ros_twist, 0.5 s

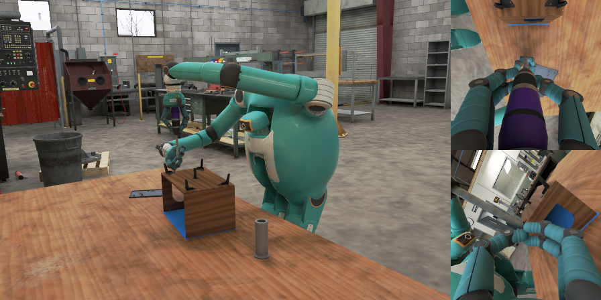R 398 -194 940, 17 98 1, 56 -9 -82, 0, tips 0 -4 128, 12 5 130, -12 4 129. L 405 -201 1075, -1 -3 -100, 98 -21 -1, 21, tips 0 19 144, 12 -19 146, -12 -18 146. Base. Camera 1099 1338 1319, -51 -84 -20, -85 52 -3

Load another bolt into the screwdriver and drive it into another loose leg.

right_twist: {linear: {x: 0.000, y: 0.000, z: 0.000}, angular: {x: 0.00, y: 0.00, z: 0.00}}
right_gripper: {position: 0.000}
right_thumb: {thumb_x: 0.000, thumb_y: 0.000, thumb_z: 0.000}
right_index: {index_x: 0.000, index_y: 0.000, index_z: 0.000}
right_middle: {middle_x: 0.000, middle_y: 0.003, middle_z: 0.002}
left_twist: {linear: {x: 0.000, y: 0.002, z: -0.001}, angular: {x: 0.00, y: -0.01, z: 1.02}}
left_gripper: {position: 0.006}
left_thumb: {thumb_x: 0.000, thumb_y: 0.000, thumb_z: 0.000}
left_index: {index_x: 0.000, index_y: 0.000, index_z: 0.000}
left_middle: {middle_x: 0.000, middle_y: 0.000, middle_z: 0.000}
cmd_vel: {linear: {x: 0.000, y: 0.000}, angular: {z: 0.000}}
